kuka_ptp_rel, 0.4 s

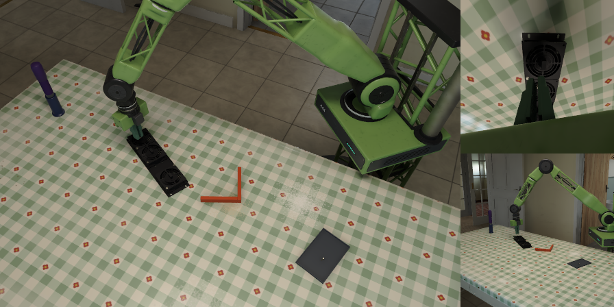R joints 13 47 101 6 36 -140, 848 -162 58, -5 7 -100, -84 -54 0, 6. Torso joints 605. Base. Camera 840 785 1084, -21 -59 -78, -95 33 0

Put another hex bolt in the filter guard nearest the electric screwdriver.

GRIP(0.0)
SET_base({forward -8.5, left 8.7, turn_left -4.76})
